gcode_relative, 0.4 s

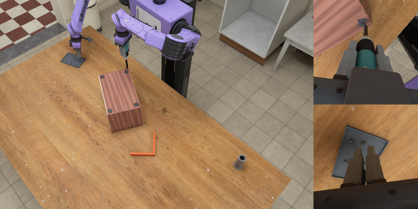R 411 -394 830, 12 0 -99, 55 83 7, 9. L 318 22 1090, 0 0 -100, -93 -38 0, 31. Base. Camera 929 951 2122, -39 -44 -81, -74 67 0

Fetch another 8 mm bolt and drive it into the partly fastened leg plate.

T1 G91 G1 X-1.3 Y-13.8 Z-17.2 A-1.2 B0.0 C1.0 S9.5
T2 G91 G1 X0.0 Y0.0 Z0.0 A0.0 B0.0 C0.0 S0.0
